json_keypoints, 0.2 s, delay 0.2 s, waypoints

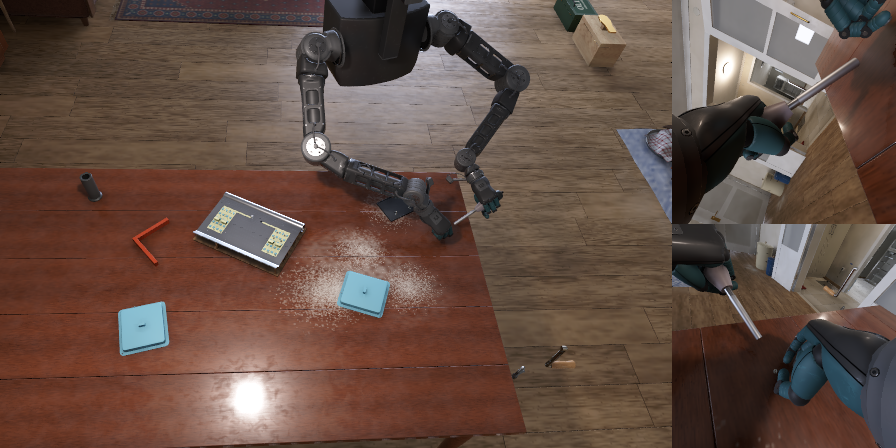R 596 37 10, -12 25 -96, 91 42 0, 3, tips 17 34 106, 18 61 108, 6 44 74, -10 40 66. L 619 238 48, 57 38 -73, -82 29 -50, 0, tips 36 -63 103, 19 -35 71, 5 -33 70, -9 -31 65. Base. Camera 1368 -804 1419, -52 29 -80, 38 92 8
{"right": {"points": [610.5, 6.8, 125.4, 585.8, 31.9, 10.1, 607.0, 41.9, 10.1], "thumb": [17.3, 33.7, 106.2], "index": [18.3, 60.5, 107.6], "middle": [6.5, 43.8, 73.8], "ring": [-10.0, 40.3, 65.8]}, "left": {"points": [550.2, 193.2, 135.3, 610.7, 241.3, 43.0, 627.1, 235.6, 52.9], "thumb": [35.8, -62.9, 103.0], "index": [19.5, -35.2, 70.7], "middle": [5.3, -33.4, 70.5], "ring": [-8.9, -30.5, 65.0]}, "base": [0.0, 0.0, 0.000]}

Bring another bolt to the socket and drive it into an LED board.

{"right": {"points": [610.2, 13.8, 116.2, 584.2, 37.6, 0.9, 605.0, 48.7, 0.9], "thumb": [17.4, 33.6, 106.9], "index": [17.6, 60.0, 108.0], "middle": [6.5, 43.8, 73.9], "ring": [-10.0, 40.5, 66.1]}, "left": {"points": [550.1, 193.3, 135.6, 610.9, 241.4, 43.5, 627.3, 235.6, 53.4], "thumb": [34.8, -64.3, 101.9], "index": [21.5, -44.0, 56.2], "middle": [5.5, -47.4, 60.4], "ring": [-10.1, -42.5, 52.0]}, "base": [0.0, 0.0, -0.001]}
